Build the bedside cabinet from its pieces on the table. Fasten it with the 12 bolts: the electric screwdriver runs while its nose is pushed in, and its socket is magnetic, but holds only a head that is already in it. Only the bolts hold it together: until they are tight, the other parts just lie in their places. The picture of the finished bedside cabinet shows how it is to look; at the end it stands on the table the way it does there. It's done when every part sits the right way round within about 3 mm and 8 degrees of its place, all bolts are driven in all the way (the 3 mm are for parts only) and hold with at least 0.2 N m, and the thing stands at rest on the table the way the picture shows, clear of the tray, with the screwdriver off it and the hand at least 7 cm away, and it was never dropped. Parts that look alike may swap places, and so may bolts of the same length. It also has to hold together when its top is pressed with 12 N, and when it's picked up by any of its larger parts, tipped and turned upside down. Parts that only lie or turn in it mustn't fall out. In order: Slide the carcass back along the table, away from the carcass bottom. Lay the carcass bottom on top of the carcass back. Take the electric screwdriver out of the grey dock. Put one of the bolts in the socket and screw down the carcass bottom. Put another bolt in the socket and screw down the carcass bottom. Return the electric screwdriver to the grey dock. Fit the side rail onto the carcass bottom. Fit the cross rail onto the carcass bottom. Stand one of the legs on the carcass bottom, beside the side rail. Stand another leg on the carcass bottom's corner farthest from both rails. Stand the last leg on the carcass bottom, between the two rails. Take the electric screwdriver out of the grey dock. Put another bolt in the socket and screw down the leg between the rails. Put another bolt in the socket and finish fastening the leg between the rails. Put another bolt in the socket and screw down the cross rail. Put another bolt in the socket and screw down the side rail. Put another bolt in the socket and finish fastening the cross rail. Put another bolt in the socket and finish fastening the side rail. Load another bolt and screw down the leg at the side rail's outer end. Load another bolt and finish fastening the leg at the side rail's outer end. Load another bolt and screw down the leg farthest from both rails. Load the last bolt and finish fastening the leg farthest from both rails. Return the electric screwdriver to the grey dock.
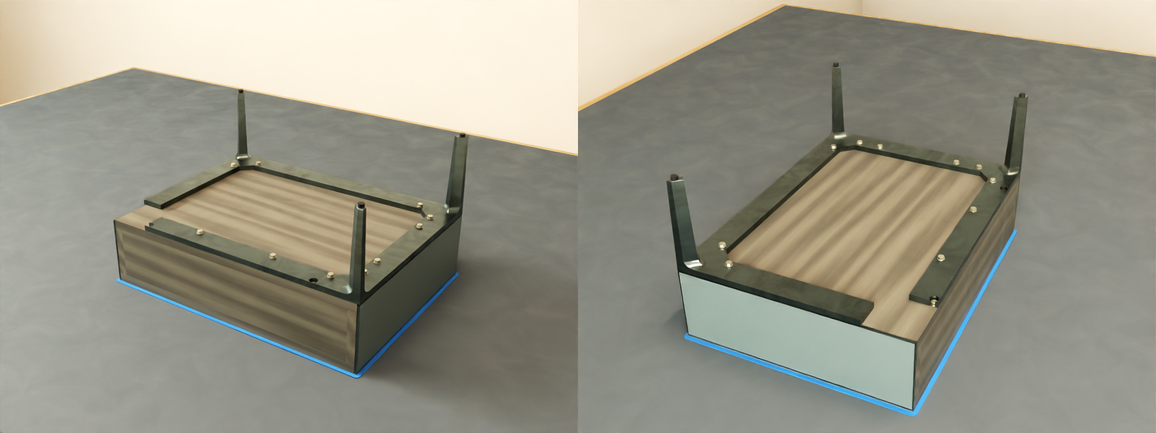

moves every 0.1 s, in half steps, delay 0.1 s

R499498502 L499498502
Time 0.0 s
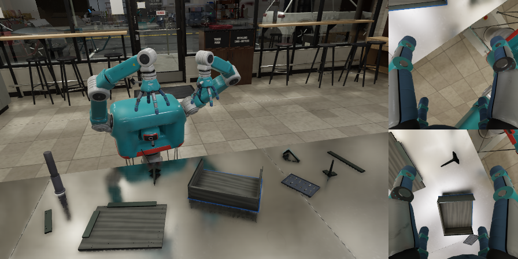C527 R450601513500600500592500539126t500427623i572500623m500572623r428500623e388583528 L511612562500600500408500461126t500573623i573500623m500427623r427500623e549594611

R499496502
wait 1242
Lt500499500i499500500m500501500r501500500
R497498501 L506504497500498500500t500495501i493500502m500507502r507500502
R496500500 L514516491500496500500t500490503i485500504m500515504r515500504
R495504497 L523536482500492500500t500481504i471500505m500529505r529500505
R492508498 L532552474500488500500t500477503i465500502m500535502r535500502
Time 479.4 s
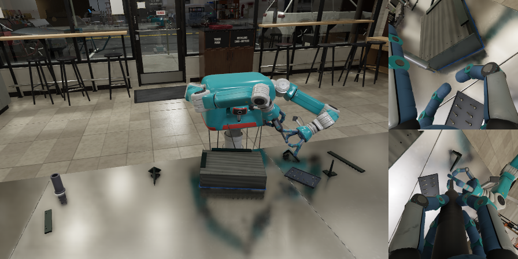C527 R590626513550578536586449491024t500482622i515500623m500520622r477500622e506602534 L614664528416552486481496598014t500514611i592500612m500486611r405500610e695651596

R467502469489512521500t498523486i483505491m491464473r538506470 L523526460514484464500
R462508464487516525500t498523486i483505491m491464473r538506470 L527530444519480456500t500498499i502500498m500504498r500500499
R460514464487516529500t498523486i483505491m491464473r538506470 L528536438521476450500t500497498i498500501m500506497r503500502
R461512462487516529500t498523486i483505491m491464473r538506470 L529534436521474448500t500496497i495500504m500507496r505500504
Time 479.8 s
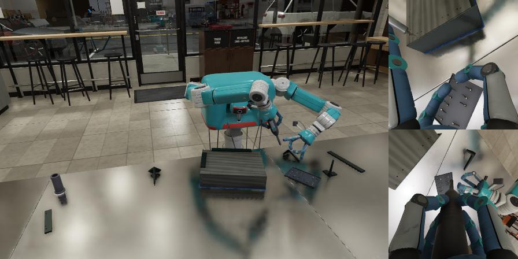C527 R583627507541587527591461487024t500482622i515500623m500520622r477500622e506598535 L619670520431571484470492595012t500513611i594500610m500487611r405500610e693644589

R461512462487516529500t498523486i483505491m491464473r538506470 L528534438521476448500t500497499i495500504m500504498r505500504
R458510460486518531500t498523486i483505491m491464473r538506470 L528534438521476448500t500497499i496500503m500503498r503500503
R459510458484518530500t498523486i483505491m491464473r538506470 L526534441520476449500t500499500m500501500r502500501
R460512459485516528500t498523486i483505491m491464473r538506470 L523532447520478454500t500502503i508500494m500496504r492500494
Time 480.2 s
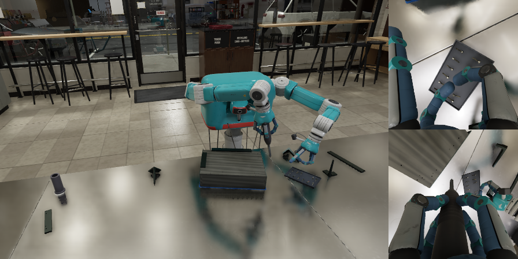C527 R574631497523596514596480478024t500482622i515500623m500520622r477500622e509595536 L626679506467594488449493586002t500509609i587500616m500493608r413500616e681634573

R465514464488514528500t498523486i483505491m491464473r538506470 L519528456517482459500m500496504r491500492
R474516473491512522500t498523486i483505491m491464473r538506470 L514520469511488470500t500502502r493500494
R485516485493508514500t498523486i483505491m491464473r538506470 L507512481505492482500i505500496r497500497
R493514496t498523486i483505491m491464473r538506470 L504504493502496492500i503500497r498500498
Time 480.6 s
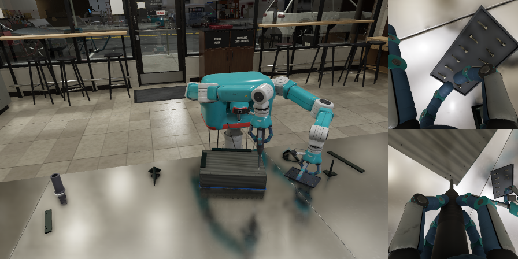C527 R566636488503600503595498468024t500482622i515500623m500520622r477500622e514595537 L632686495499600499436500577007t500510611i594500611m500490611r408500612e662630561

R498512504t498523486i483505491m491464473r538506470 Lr495500496
R499506502t498523486i483505491m491464473r538506470
Rt498523486i483505491m491464473r538506470 Li503500497
Rt498523486i483505491m491464473r538506470 Li503500497
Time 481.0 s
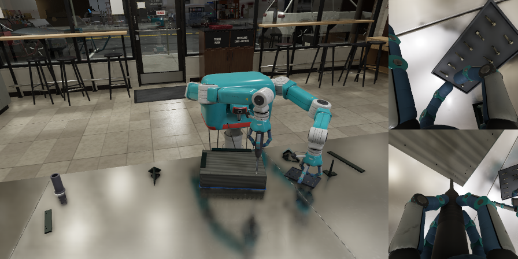C527 R565639488502600502595499468024t500482622i515500623m500520622r477500622e513596537 L632687495501600500435500576007t500510611i594500611m500490611r406500610e661630561

Rt498523486i483505491m491464473r538506470
Rt498523486i483505491m491464473r538506470 Li503500497
Rt498523486i483505491m491464473r538506470
Rt498523486i483505491m491464473r538506470
Rt498523486i483505491m491464473r538506470
Rt498523486i483505491m491464473r538506470
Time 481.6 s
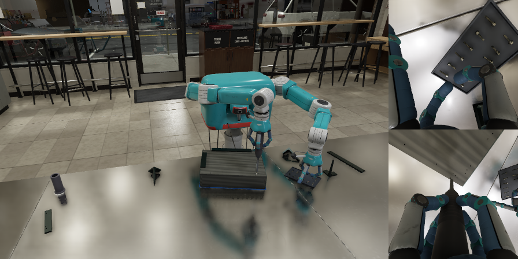C527 R565639488502600502595499468024t500482622i515500623m500520622r477500622e513596537 L632687495501600500436500576007t500510611i594500611m500490611r404500609e662630561

Rt498523486i483505491m491464473r538506470
Rt498523486i483505491m491464473r538506470
Rt498523486i483505491m491464473r538506470
Rt498523486i483505491m491464473r538506470
Rt498523486i483505491m491464473r538506470
Rt498523486i483505491m491464473r538506470
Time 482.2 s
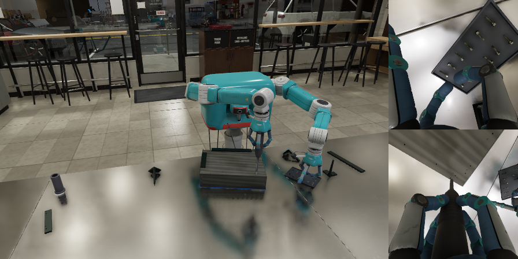C527 R565639488502600502595499468024t500482622i515500623m500520622r477500622e513596537 L632687495501600500436500576007t500510611i594500611m500490611r404500609e662630561

Rt498523486i483505491m491464473r538506470
Rt498523486i483505491m491464473r538506470
Rt498523486i483505491m491464473r538506470
Rt498523486i483505491m491464473r538506470
Rt498523486i483505491m491464473r538506470
Rt498523486i483505491m491464473r538506470
Rt498523486i483505491m491464473r538506470
Rt498523486i483505491m491464473r538506470
Rt498523486i483505491m491464473r538506470
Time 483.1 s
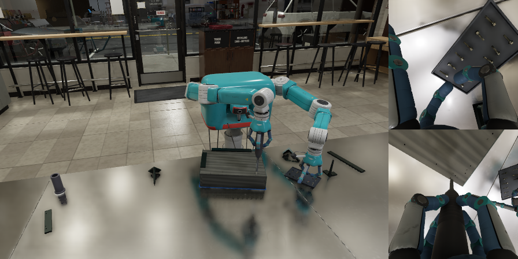C527 R565639488502600502595499468024t500482622i515500623m500520622r477500622e513596537 L632687495501600500436500576007t500510611i594500611m500490611r404500609e662630561

Rt498523486i483505491m491464473r538506470
Rt498523486i483505491m491464473r538506470
Rt498523486i483505491m491464473r538506470
Rt498523486i483505491m491464473r538506470
Rt498523486i483505491m491464473r538506470
Rt498523486i483505491m491464473r538506470
Rt498523486i483505491m491464473r538506470
Rt498523486i483505491m491464473r538506470
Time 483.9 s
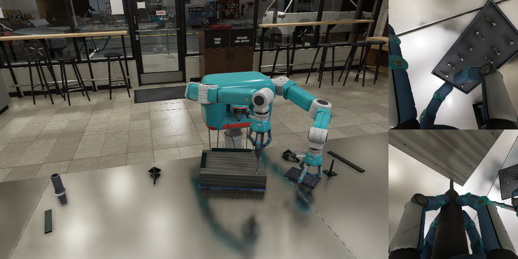C527 R565639488502600502595499468024t500482622i515500623m500520622r477500622e513596537 L632687495501600500436500576007t500510611i594500611m500490611r404500609e662630561

Rt498523486i483505491m491464473r538506470
Rt498523486i483505491m491464473r538506470
Rt498523486i483505491m491464473r538506470
Rt498523486i483505491m491464473r538506470
Rt498523486i483505491m491464473r538506470
Rt498523486i483505491m491464473r538506470
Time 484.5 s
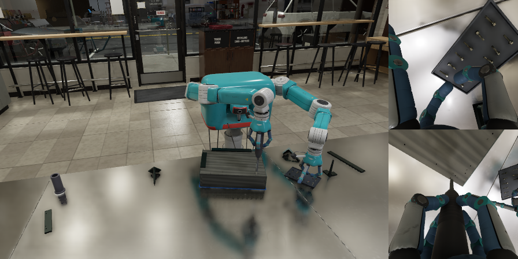C527 R565639488502600502595499468024t500482622i515500623m500520622r477500622e513596537 L632687495501600500436500576007t500510611i594500611m500490611r404500609e662630561

Rt498523486i483505491m491464473r538506470
Rt498523486i483505491m491464473r538506470
Rt498523486i483505491m491464473r538506470
Rt498523486i483505491m491464473r538506470
Rt498523486i483505491m491464473r538506470
Rt498523486i483505491m491464473r538506470
Rt498523486i483505491m491464473r538506470
Rt498523486i483505491m491464473r538506470
Rt498523486i483505491m491464473r538506470
Rt498523486i483505491m491464473r538506470
Rt498523486i483505491m491464473r538506470
Rt498523486i483505491m491464473r538506470
Rt498523486i483505491m491464473r538506470
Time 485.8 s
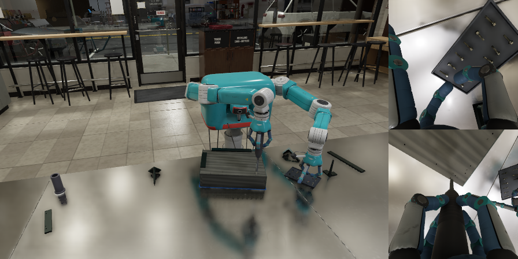C527 R565639488502600502595499468024t500482622i515500623m500520622r477500622e513596537 L632687495501600500436500576007t500510611i594500611m500490611r404500609e662630561

Rt498523486i483505491m491464473r538506470
Rt498523486i483505491m491464473r538506470
Rt498523486i483505491m491464473r538506470
Rt498523486i483505491m491464473r538506470
Rt498523486i483505491m491464473r538506470
Rt498523486i483505491m491464473r538506470
Rt498523486i483505491m491464473r538506470
Rt498523486i483505491m491464473r538506470
Rt498523486i483505491m491464473r538506470
Rt498523486i483505491m491464473r538506470
Rt498523486i483505491m491464473r538506470
Rt498523486i483505491m491464473r538506470
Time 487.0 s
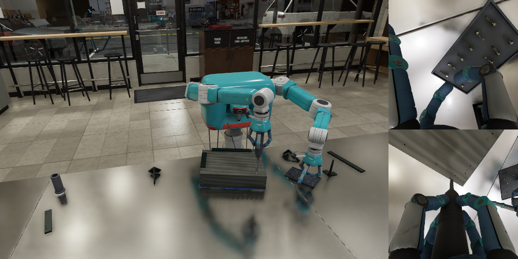C527 R565639488502600502595499468024t500482622i515500623m500520622r477500622e513596537 L632687495501600500436500576007t500510611i594500611m500490611r404500609e662630561

Rt498523486i483505491m491464473r538506470
Rt498523486i483505491m491464473r538506470
Rt498523486i483505491m491464473r538506470
Rt498523486i483505491m491464473r538506470
Rt498523486i483505491m491464473r538506470
Rt498523486i483505491m491464473r538506470
Rt498523486i483505491m491464473r538506470
Rt498523486i483505491m491464473r538506470
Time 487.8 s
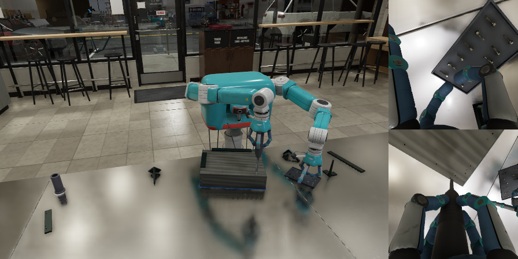C527 R565639488502600502595499468024t500482622i515500623m500520622r477500622e513596537 L632687495501600500436500576007t500510611i594500611m500490611r404500609e662630561

Rt498523486i483505491m491464473r538506470
Rt498523486i483505491m491464473r538506470
Rt498523486i483505491m491464473r538506470
Rt498523486i483505491m491464473r538506470
Rt498523486i483505491m491464473r538506470
Rt498523486i483505491m491464473r538506470
Rt498523486i483505491m491464473r538506470
Rt498523486i483505491m491464473r538506470
Rt498523486i483505491m491464473r538506470
Rt498523486i483505491m491464473r538506470
Rt498523486i483505491m491464473r538506470
Rt498523486i483505491m491464473r538506470
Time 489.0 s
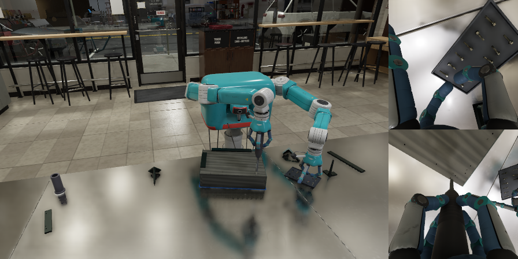C527 R565639488502600502595499468024t500482622i515500623m500520622r477500622e513596537 L632687495501600500436500576007t500510611i594500611m500490611r404500609e662630561

Rt498523486i483505491m491464473r538506470
Rt498523486i483505491m491464473r538506470
Rt498523486i483505491m491464473r538506470
Rt498523486i483505491m491464473r538506470
Rt498523486i483505491m491464473r538506470
Rt498523486i483505491m491464473r538506470
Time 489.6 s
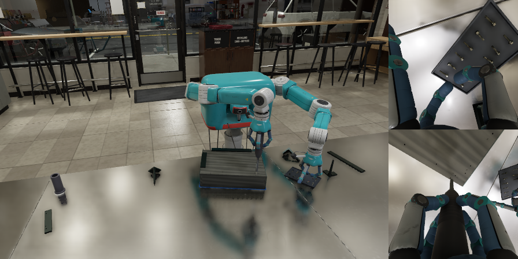C527 R565639488502600502595499468024t500482622i515500623m500520622r477500622e513596537 L632687495501600500436500576007t500510611i594500611m500490611r404500609e662630561

Rt498523486i483505491m491464473r538506470
Rt498523486i483505491m491464473r538506470
Rt498523486i483505491m491464473r538506470
Rt498523486i483505491m491464473r538506470
Rt498523486i483505491m491464473r538506470
Rt498523486i483505491m491464473r538506470
Rt498523486i483505491m491464473r538506470
Rt498523486i483505491m491464473r538506470
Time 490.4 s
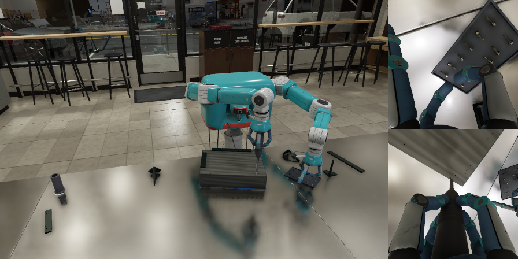C527 R565639488502600502595499468024t500482622i515500623m500520622r477500622e513596537 L632687495501600500436500576007t500510611i594500611m500490611r404500609e662630561

R498494504t498523486i483505491m491464473r538506470
R495498502t498523486i483505491m491464473r538506470
R491500500t498523486i483505491m491464473r538506470
R493500501t498523486i483505491m491464473r538506470
R497498501t498523486i483505491m491464473r538506470
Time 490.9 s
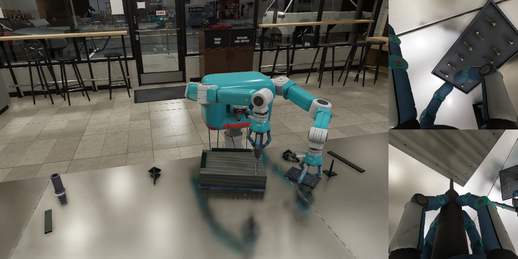C527 R564639487502600502595499468024t500482622i515500623m500520622r477500622e512596536 L632687495501600500436500576007t500510611i594500611m500490611r404500609e662630561

R501498503t498523486i483505491m491464473r538506470
R501498503t498523486i483505491m491464473r538506470
R500500504t498523486i483505491m491464473r538506470
R500500504t498523486i483505491m491464473r538506470
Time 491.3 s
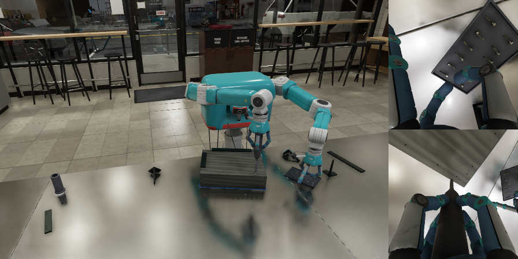C527 R564640487502600502595499468024t500482622i515500623m500520622r477500622e511597536 L632687495501600500436500576007t500510611i594500611m500490611r404500609e662630561

R499500502t498523486i483505491m491464473r538506470
R499500502t498523486i483505491m491464473r538506470
R499500502t498523486i483505491m491464473r538506470
R498500504t498523486i483505491m491464473r538506470
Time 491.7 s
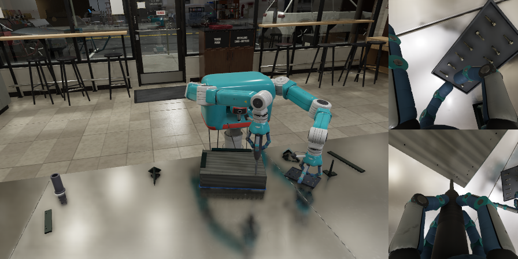C527 R564641487502600502595499468024t500482622i515500623m500520622r477500622e511597536 L632687495501600500436500576007t500510611i594500611m500490611r404500609e662630561

R498502504t498523486i483505491m491464473r538506470
R499502502t498523486i483505491m491464473r538506470
R501502503t498523486i483505491m491464473r538506470
R501502503t498523486i483505491m491464473r538506470
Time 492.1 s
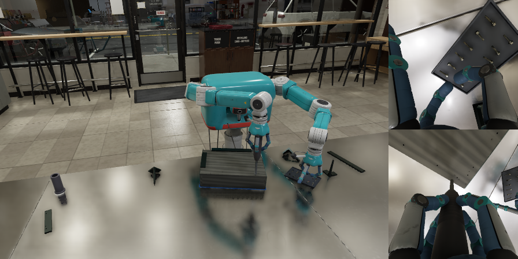C527 R564642487502600502595499468024t500482622i515500623m500520622r477500622e511598535 L632687495501600500436500576007t500510611i594500611m500490611r404500609e662630561

R499496502t498523486i483505491m491464473r538506470
Rt498523486i483505491m491464473r538506470
Rt498523486i483505491m491464473r538506470
Rt498523486i483505491m491464473r538506470
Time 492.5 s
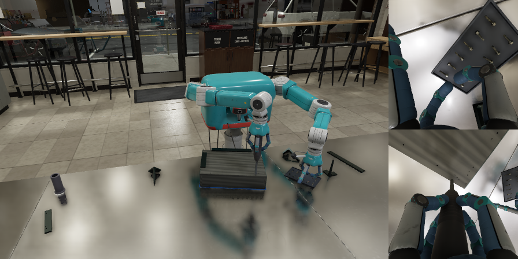C527 R564642487502600502595499468024t500482622i515500623m500520622r477500622e511598535 L632687495501600500436500576007t500510611i594500611m500490611r404500609e662630561

Rt498523486i483505491m491464473r538506470
Rt498523486i483505491m491464473r538506470
Rt498523486i483505491m491464473r538506470
Rt498523486i483505491m491464473r538506470
Rt498523486i483505491m491464473r538506470
Rt498523486i483505491m491464473r538506470
Rt498523486i483505491m491464473r538506470
R501502503t498523486i483505491m491464473r538506470
R501506503t498523486i483505491m491464473r538506470
R499508502t498523486i483505491m491464473r538506470
R499510502t498523486i483505491m491464473r538506470
Rt498523486i483505491m491464473r538506470
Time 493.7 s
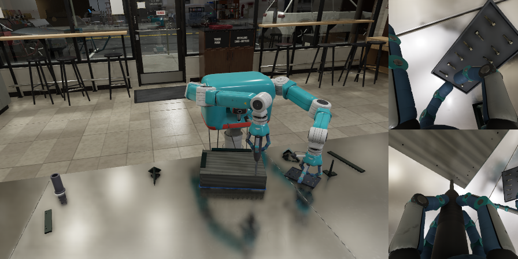C527 R564643487502600501595499468024t500482622i515500623m500520622r477500622e510598535 L632686495501600500436501576007t500510611i594500611m500490611r404500609e662630561

Rt498523486i483505491m491464473r538506470
Rt498523486i483505491m491464473r538506470
Rt498523486i483505491m491464474r538506471
Rt498523486i483505491m491464474r538506471e500522496
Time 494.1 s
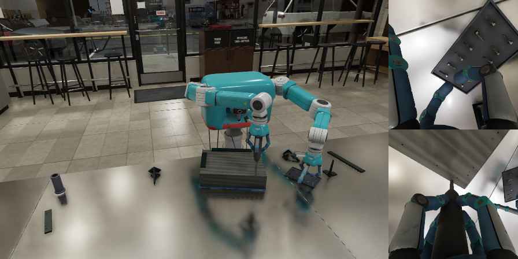C527 R564643488502600501595498468024t500482622i515500623m500520622r477500622e510598535 L632687495501600500436501576007t500510611i594500611m500490611r404500609e661630561

R499508502t498523486i483505491m491464473r538506470
R500512500t498523486i483505491m491464473r538506470
Rt498523486i483505491m491464474r538506471
R499510502t498523486i483505491m491464474r538506471
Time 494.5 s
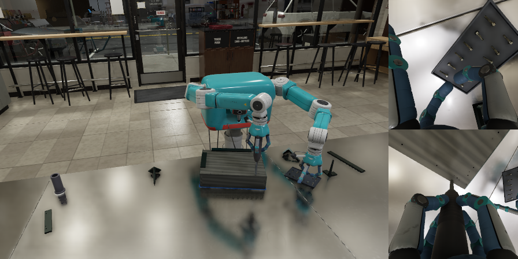C527 R564644488502600501595498468024t500482622i515500623m500520622r477500622e510601535 L632686495501600500436501576007t500510611i594500611m500490611r404500609e662630560

R499512502t498523486i483505491m491464474r538506471
R499512502t498523486i483505491m491464474r538506471
R500514500t498523486i483505491m491464474r538506471
Rt498523486i483505491m491464473r538506471
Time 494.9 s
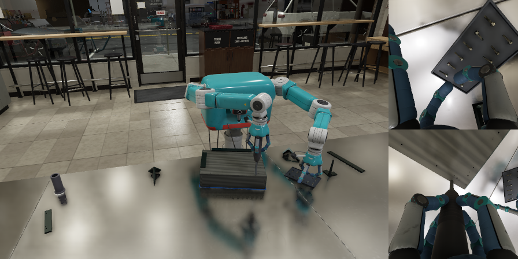C527 R564644488502600501595498468024t500482622i515500623m500520622r477500622e510601535 L632686495501600500436501576007t500510611i594500611m500490611r404500609e662630560

Rt498523486i483505491m491464474r538506471
Rt498523486i483505491m491464474r538506471
Rt498523486i483505491m491464474r538506471
R499512502t498523486i483505491m491464473r538506471
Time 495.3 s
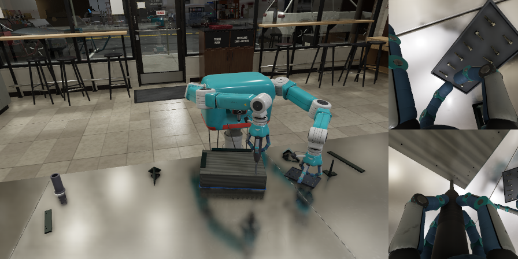C527 R564644488502600501595498468024t500482622i515500623m500520622r477500622e510601535 L632687495501600500436501576007t500510611i594500611m500490611r404500609e662630560

Rt498523486i483505491m491464473r538506471
Rt498523486i483505491m491464474r538506471
R500514500t498523486i483505491m491464474r538506471
Rt498523486i483505491m491464474r538506471
